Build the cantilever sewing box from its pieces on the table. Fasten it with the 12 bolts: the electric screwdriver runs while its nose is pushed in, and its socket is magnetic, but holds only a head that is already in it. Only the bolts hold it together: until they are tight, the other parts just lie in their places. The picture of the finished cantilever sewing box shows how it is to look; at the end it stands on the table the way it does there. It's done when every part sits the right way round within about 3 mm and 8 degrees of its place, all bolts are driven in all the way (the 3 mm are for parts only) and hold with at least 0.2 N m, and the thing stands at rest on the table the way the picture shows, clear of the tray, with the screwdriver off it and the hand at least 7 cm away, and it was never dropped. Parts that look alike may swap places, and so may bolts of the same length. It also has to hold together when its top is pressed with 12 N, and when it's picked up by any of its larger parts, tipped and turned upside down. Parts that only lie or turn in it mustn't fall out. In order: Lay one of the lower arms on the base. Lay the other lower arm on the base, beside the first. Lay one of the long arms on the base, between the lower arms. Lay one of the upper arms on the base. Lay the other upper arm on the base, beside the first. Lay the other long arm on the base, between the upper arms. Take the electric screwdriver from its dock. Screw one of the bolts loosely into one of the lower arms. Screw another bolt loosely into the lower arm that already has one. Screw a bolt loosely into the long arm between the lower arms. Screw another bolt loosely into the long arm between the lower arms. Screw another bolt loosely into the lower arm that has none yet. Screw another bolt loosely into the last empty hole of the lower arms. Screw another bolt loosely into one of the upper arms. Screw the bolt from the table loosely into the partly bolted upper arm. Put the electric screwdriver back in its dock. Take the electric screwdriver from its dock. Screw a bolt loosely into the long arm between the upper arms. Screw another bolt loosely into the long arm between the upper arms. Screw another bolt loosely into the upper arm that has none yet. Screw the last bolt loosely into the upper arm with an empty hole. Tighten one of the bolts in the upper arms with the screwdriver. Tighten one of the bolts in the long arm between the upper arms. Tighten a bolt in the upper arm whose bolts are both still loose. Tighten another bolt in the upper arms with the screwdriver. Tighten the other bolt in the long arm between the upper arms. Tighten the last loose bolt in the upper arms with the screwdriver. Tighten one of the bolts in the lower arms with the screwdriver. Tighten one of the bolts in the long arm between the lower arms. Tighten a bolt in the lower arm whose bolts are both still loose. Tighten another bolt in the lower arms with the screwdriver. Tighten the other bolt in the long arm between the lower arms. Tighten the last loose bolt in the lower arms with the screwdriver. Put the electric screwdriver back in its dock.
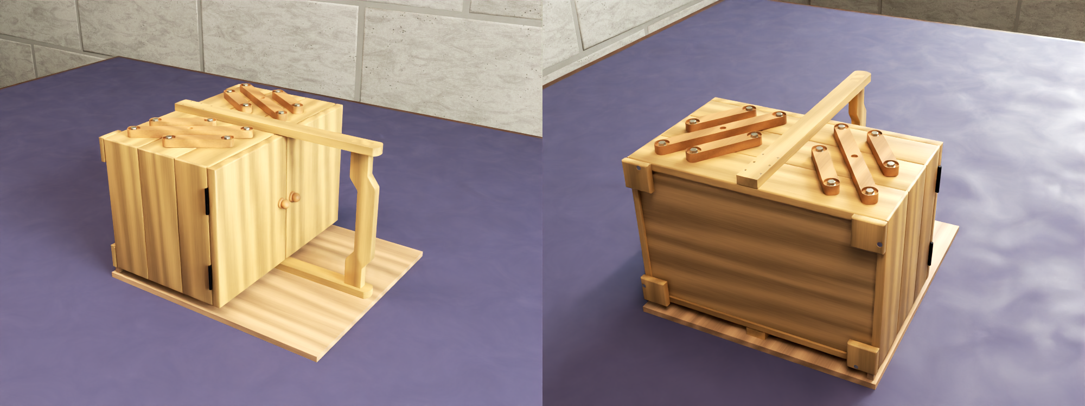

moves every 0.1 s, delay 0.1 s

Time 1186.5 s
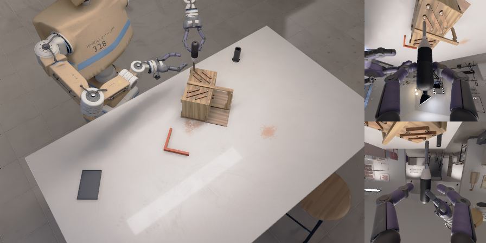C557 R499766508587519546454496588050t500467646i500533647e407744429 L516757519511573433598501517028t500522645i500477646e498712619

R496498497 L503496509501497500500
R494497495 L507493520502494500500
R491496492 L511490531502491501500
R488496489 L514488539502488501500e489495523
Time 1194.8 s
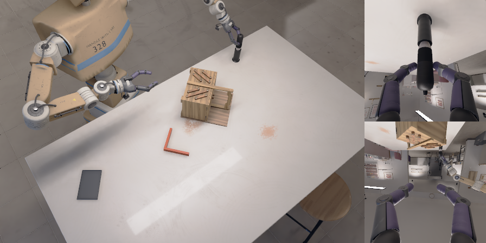C557 R466759472587519546454496589050t500467646i500533647e361735407 L585804588563573473538500592034t500525645i500474646e494733632

Lt500516500i500485500
Lt500512501i500489500
Lt500506501
hold
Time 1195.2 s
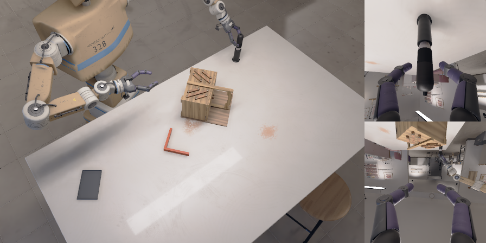C557 R466759472587519546454496589050t500467646i500533647e361735407 L585804588563573473538500592061t500539646i500462646e495733632

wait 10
L496495501
L492490503
L486481506
L479473507
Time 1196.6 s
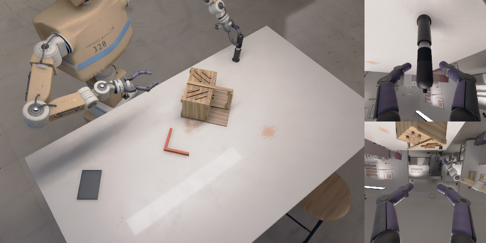C557 R466759472587519546454496588050t500467646i500533647e361735407 L584803588563573473538500592061t500539646i500462646e494732634

L476466508
L476461508
L477458507
L480458506
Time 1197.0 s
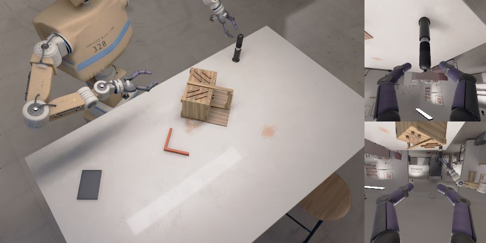C557 R466759473587519546454496588050t500467646i500533647e361735407 L575789592564572474538500592061t500539646i500462646e487727644

L485466505
L491477504
L496487502
hold
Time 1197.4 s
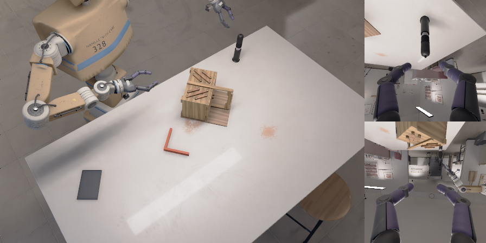C557 R466759472587519546454496588050t500467646i500533647e361735407 L568775595563573473538500592061t500539646i500462646e483724649

hold
hold
hold
hold
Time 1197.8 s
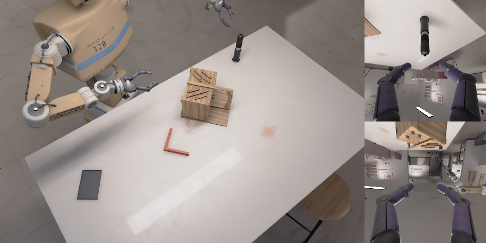C557 R466759473587519546454496588050t500467646i500533647e361735407 L568775595563573473538500592061t500539646i500462646e483724649

hold
hold
hold
hold
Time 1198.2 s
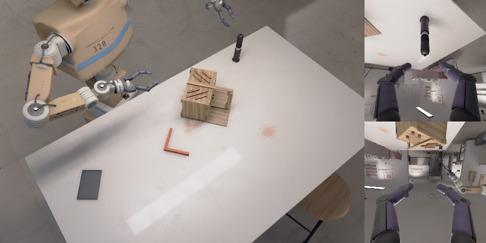C557 R466759473587519546454496589050t500467646i500533647e361735407 L568775595563573473538500592061t500539646i500462646e483724649

done
